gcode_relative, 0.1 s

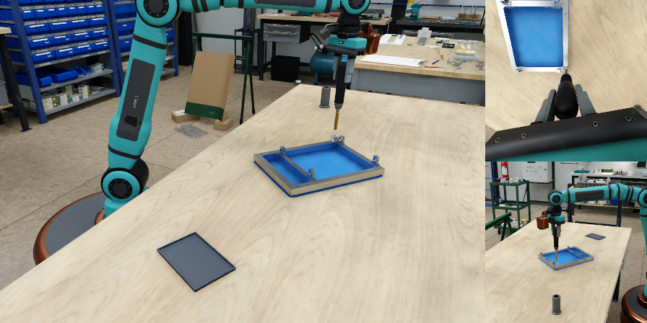R 735 252 241, -1 -1 -100, -83 56 1, 35. Base. Camera 826 -944 518, -30 85 -44, 94 33 0

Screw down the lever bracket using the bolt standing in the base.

G91 G1 X0.3 Y0.5 Z-2.5 A0.0 B0.0 C0.0 S0.0
